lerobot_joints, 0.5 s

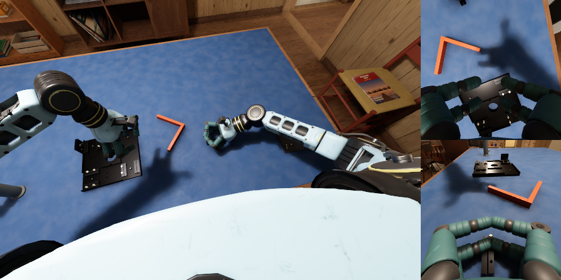R joints 20 45 -52 94 113 -50 2, 397 -53 786, -1 89 -45, 100 1 0, 0, tips 19 -5 108, 19 6 109, -19 5 108, -19 -5 108. L joints 60 61 -67 124 85 -87 40, 377 174 910, -6 -20 -98, -95 32 0, 26, tips 19 21 109, 19 -21 109, -19 -21 109, -19 21 109. Torso joints 687. Base. Camera 114 -14 1366, 43 -10 -90, -22 -97 0
{"right_j1.pos": 20.2, "right_j2.pos": 44.9, "right_j3.pos": -51.6, "right_j4.pos": 93.7, "right_j5.pos": 112.7, "right_j6.pos": -49.6, "right_j7.pos": 2.3, "right_grip.pos": 0, "right_thumb_x.pos": 18.6, "right_thumb_y.pos": -4.7, "right_thumb_z.pos": 108.5, "right_index_x.pos": 18.6, "right_index_y.pos": 5.9, "right_index_z.pos": 108.6, "right_middle_x.pos": -18.6, "right_middle_y.pos": 4.6, "right_middle_z.pos": 107.8, "right_ring_x.pos": -18.6, "right_ring_y.pos": -5.2, "right_ring_z.pos": 107.9, "left_j1.pos": 60.1, "left_j2.pos": 61.3, "left_j3.pos": -67.0, "left_j4.pos": 123.9, "left_j5.pos": 85.5, "left_j6.pos": -86.7, "left_j7.pos": 40.4, "left_grip.pos": 23, "left_thumb_x.pos": 18.5, "left_thumb_y.pos": 21.2, "left_thumb_z.pos": 109.1, "left_index_x.pos": 18.6, "left_index_y.pos": -21.0, "left_index_z.pos": 109.2, "left_middle_x.pos": -18.6, "left_middle_y.pos": -21.1, "left_middle_z.pos": 108.9, "left_ring_x.pos": -18.6, "left_ring_y.pos": 20.9, "left_ring_z.pos": 109.3, "t1.pos": 687.1, "forward.pos": 0.0, "left.pos": 0.0, "turn_left.pos": 0.0}

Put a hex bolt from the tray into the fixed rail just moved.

{"right_j1.pos": 13.9, "right_j2.pos": 38.2, "right_j3.pos": -44.0, "right_j4.pos": 80.7, "right_j5.pos": 130.2, "right_j6.pos": -60.5, "right_j7.pos": -18.8, "right_grip.pos": 0, "right_thumb_x.pos": 18.6, "right_thumb_y.pos": 1.0, "right_thumb_z.pos": 104.5, "right_index_x.pos": 18.6, "right_index_y.pos": -2.5, "right_index_z.pos": 102.4, "right_middle_x.pos": -18.6, "right_middle_y.pos": -1.8, "right_middle_z.pos": 102.8, "right_ring_x.pos": -18.6, "right_ring_y.pos": 1.8, "right_ring_z.pos": 101.9, "left_j1.pos": 60.1, "left_j2.pos": 61.3, "left_j3.pos": -67.0, "left_j4.pos": 123.8, "left_j5.pos": 85.4, "left_j6.pos": -86.6, "left_j7.pos": 40.4, "left_grip.pos": 23, "left_thumb_x.pos": 18.5, "left_thumb_y.pos": 20.5, "left_thumb_z.pos": 109.2, "left_index_x.pos": 18.6, "left_index_y.pos": -20.6, "left_index_z.pos": 109.3, "left_middle_x.pos": -18.6, "left_middle_y.pos": -21.4, "left_middle_z.pos": 109.0, "left_ring_x.pos": -18.6, "left_ring_y.pos": 21.7, "left_ring_z.pos": 108.9, "t1.pos": 688.0, "forward.pos": 0.0, "left.pos": 0.1, "turn_left.pos": 0.0}
